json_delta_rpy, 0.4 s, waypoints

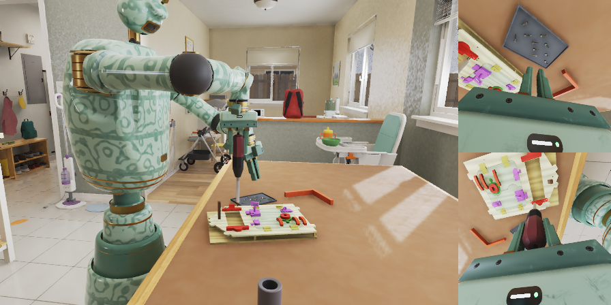R 425 -71 227, 0 0 -100, -96 -27 0, 34. L 474 72 100, 26 -4 -96, 51 85 11, 11. Base. Camera 536 -992 410, -15 97 -20, 99 15 0

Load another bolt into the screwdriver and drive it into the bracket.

{"right": {"position": {"x": -0.1, "y": 0.0, "z": 1.6}, "grip": 0.22}, "left": {"position": {"x": 6.5, "y": 28.9, "z": -16.8}, "rotation": {"roll": 1.5, "pitch": 14.8, "yaw": 32.6}}}
